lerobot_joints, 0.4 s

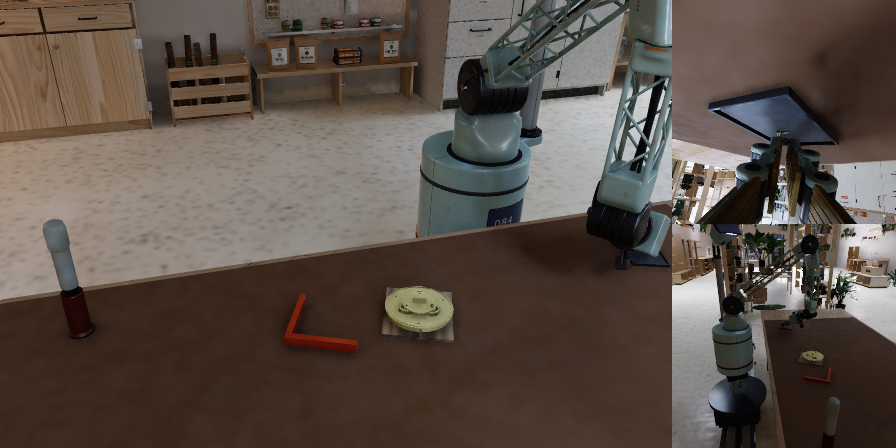R joints 20 49 132 52 60 -1, 467 88 28, -27 83 -50, -95 -31 0, 6. Torso joints 8. Base. Camera 1111 -1125 736, -74 45 -49, 52 85 0
{"j1.pos": 19.8, "j2.pos": 49.1, "j3.pos": 131.5, "j4.pos": 52.3, "j5.pos": 59.7, "j6.pos": -0.5, "grip.pos": 3, "t1.pos": 8.0, "forward.pos": 0.0, "left.pos": 0.0, "turn_left.pos": 0.0}

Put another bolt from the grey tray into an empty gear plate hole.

{"j1.pos": 20.5, "j2.pos": 47.6, "j3.pos": 132.0, "j4.pos": 51.9, "j5.pos": 59.8, "j6.pos": -0.9, "grip.pos": 3, "t1.pos": 8.0, "forward.pos": 0.0, "left.pos": 0.0, "turn_left.pos": 0.0}
